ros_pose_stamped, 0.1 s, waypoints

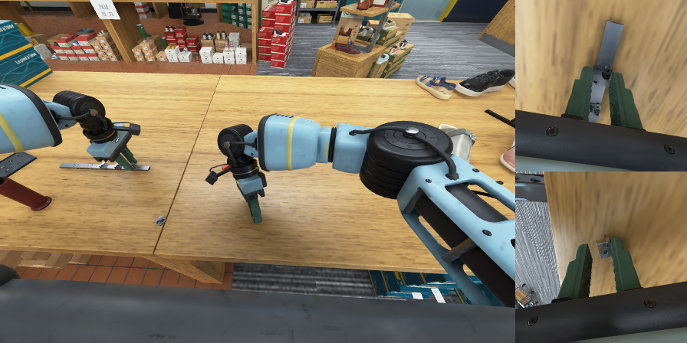R 403 18 785, -54 -24 -81, 73 33 -59, 22. L 563 448 787, 0 0 -100, -100 -1 0, 19. Base. Camera 208 4 1239, 60 3 -80, 5 -100 0
right_pose: {position: {x: 0.4028, y: 0.0176, z: 0.7849}, orientation: {x: -0.515, y: -0.798, z: 0.260, w: 0.172}}
right_gripper: {position: 0.0223}
left_pose: {position: {x: 0.5629, y: 0.4476, z: 0.7866}, orientation: {x: -0.711, y: 0.703, z: 0.001, w: 0.001}}
left_gripper: {position: 0.0190}
base: {forward: 0.0000, left: 0.0000, turn_left: 0.000}

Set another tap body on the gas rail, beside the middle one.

right_pose: {position: {x: 0.4024, y: 0.0173, z: 0.7845}, orientation: {x: -0.515, y: -0.799, z: 0.260, w: 0.169}}
left_pose: {position: {x: 0.5636, y: 0.4476, z: 0.7858}, orientation: {x: -0.708, y: 0.706, z: 0.001, w: 0.000}}
left_gripper: {position: 0.0002}
base: {forward: -0.0001, left: 0.0004, turn_left: 0.000}
